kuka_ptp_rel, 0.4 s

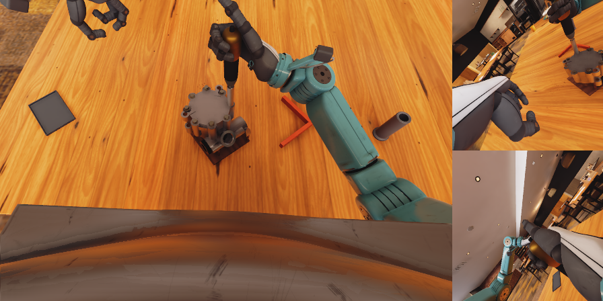R joints 28 13 -31 96 121 -47 12, 420 51 332, -50 82 28, 86 49 13, 0, tips 68 94 79, 21 39 83, 5 32 72. L joints 55 46 -28 93 75 -83 -22, 541 278 259, 1 0 -100, -66 75 0, 8, tips 18 -30 107, 18 -64 108, 7 -43 74. Torso joints 323. Base. Head 3 66. Camera 121 3 595, 40 2 -92, 4 -100 0

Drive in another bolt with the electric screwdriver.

L: GRIP(8.3)
